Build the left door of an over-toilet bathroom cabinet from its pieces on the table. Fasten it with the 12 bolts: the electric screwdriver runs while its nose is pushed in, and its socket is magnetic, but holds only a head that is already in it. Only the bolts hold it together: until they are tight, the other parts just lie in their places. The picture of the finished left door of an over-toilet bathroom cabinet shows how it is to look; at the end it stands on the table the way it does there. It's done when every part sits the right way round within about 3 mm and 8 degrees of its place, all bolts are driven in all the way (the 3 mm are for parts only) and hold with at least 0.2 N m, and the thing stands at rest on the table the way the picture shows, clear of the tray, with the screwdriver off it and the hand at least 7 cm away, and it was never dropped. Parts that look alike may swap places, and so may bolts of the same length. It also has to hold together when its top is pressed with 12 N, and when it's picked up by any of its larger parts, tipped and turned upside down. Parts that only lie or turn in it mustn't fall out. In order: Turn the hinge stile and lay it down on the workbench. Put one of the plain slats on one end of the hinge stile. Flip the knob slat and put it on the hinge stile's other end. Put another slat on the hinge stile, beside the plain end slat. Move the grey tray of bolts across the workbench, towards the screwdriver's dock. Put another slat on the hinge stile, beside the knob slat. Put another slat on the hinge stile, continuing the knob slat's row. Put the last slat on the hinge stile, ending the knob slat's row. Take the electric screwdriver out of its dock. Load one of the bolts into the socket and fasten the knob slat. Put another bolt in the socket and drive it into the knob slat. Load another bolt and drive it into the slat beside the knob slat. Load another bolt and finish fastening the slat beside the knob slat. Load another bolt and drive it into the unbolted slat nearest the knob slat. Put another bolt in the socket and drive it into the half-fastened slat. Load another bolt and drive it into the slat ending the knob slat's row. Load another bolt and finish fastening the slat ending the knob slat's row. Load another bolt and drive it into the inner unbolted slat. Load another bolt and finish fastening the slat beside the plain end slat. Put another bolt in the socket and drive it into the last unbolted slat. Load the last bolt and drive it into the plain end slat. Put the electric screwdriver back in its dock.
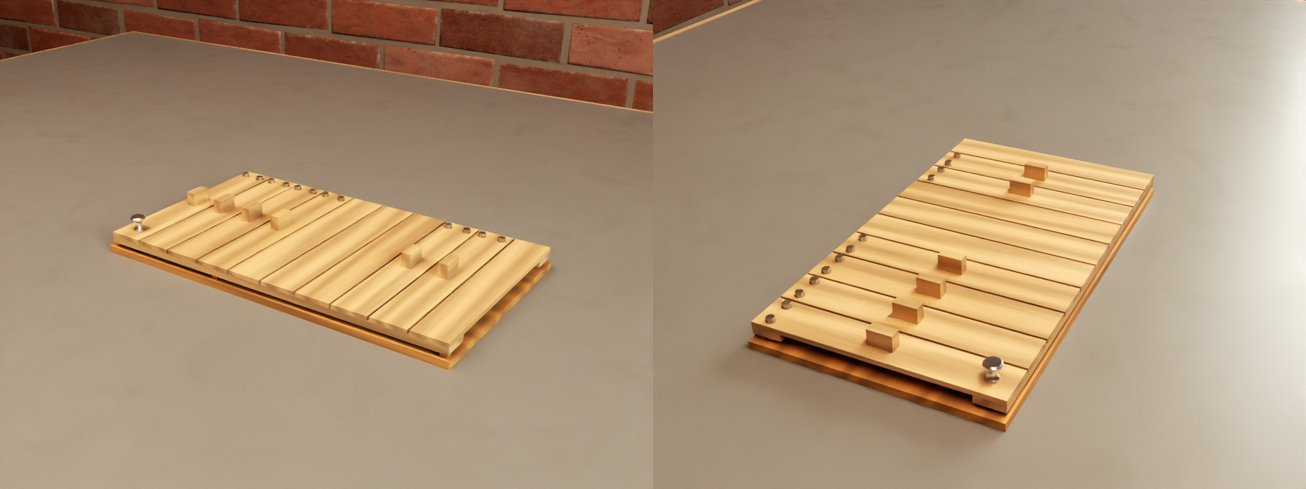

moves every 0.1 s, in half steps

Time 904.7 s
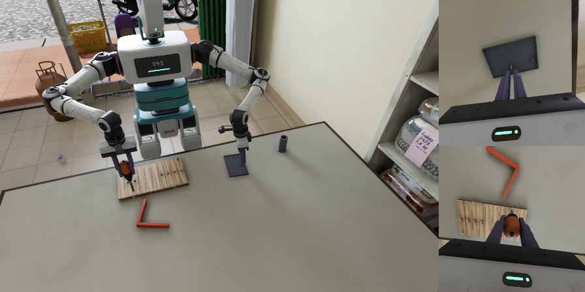C542 R399712447501600499404501471037e335646486 L523741494511599501490500599010e545667562

R499498502500500500500
hold
hold
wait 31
L500502500500500496500
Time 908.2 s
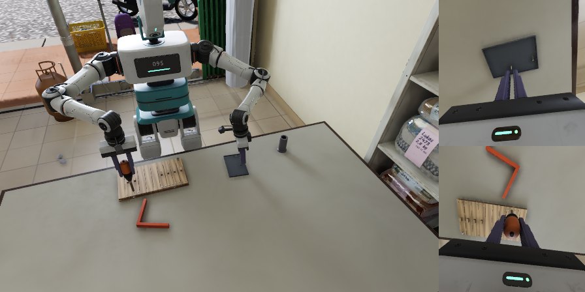C542 R399712447501600499404501471037e335646486 L523741494511599501490500599010e545667562

R500502500 L502504501500500489500
R500506500 L502508501501500481500
R499508502 L502514501504500474500
R499506502 L500518500503502475500
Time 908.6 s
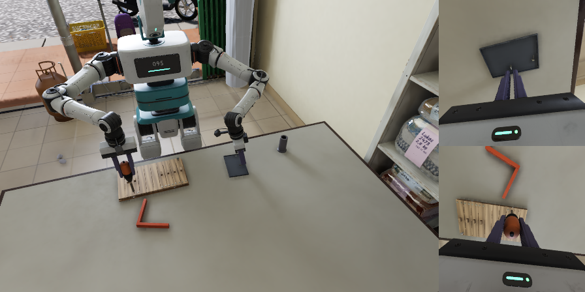C542 R399713447501600499404501471037e335646486 L523743494524597502490500599010e542668558

R500504500 L500516500500502483500
R500502500 L499514502
R499502502 L499512502
L500508500
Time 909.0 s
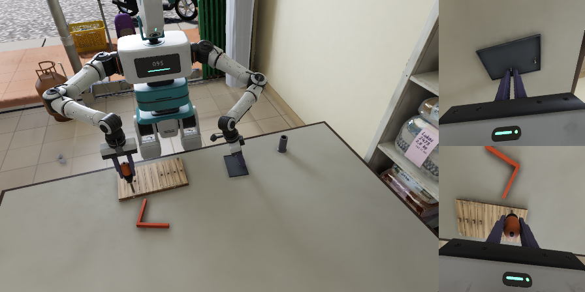C542 R399715447501600499404500471037e335647486 L523747494531595502491501600010e540670556

L500502500500500500500
L500500500
L500500500500500500503
L500500500500500500503
L500500500500500500503
